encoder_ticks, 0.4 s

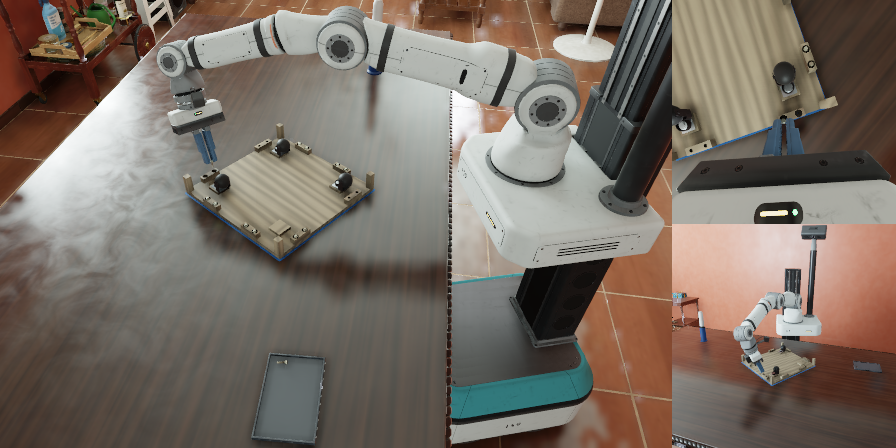R joints 22 73 35 15 88 -138, 730 -203 55, -15 34 -93, 92 40 -1, 6. Torso joints 455. Base. Camera 612 829 776, -13 -72 -68, -99 17 0
2294,2883,2445,2217,3049,483,6,455,0,0,2048

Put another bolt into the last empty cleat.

2294,2891,2448,2219,3040,479,4,455,0,0,2048
